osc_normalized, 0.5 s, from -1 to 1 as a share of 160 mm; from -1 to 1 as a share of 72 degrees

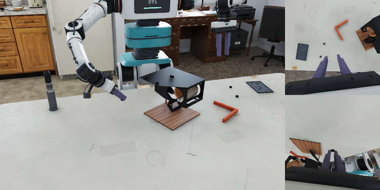R 480 -236 92, -35 60 -72, -86 -51 -1, 15. L 383 331 236, 17 3 -98, 18 -98 0, 40. Base. Camera 1528 -378 659, -86 20 -47, 23 97 0

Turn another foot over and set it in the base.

[-0.033, -0.002, 0.150, -0.177, -0.222, 0.503, 0.81, 0.000, 0.000, 0.000, 0.000, 0.000, 0.000, 0.38, 0.000, 0.000, 0.000]
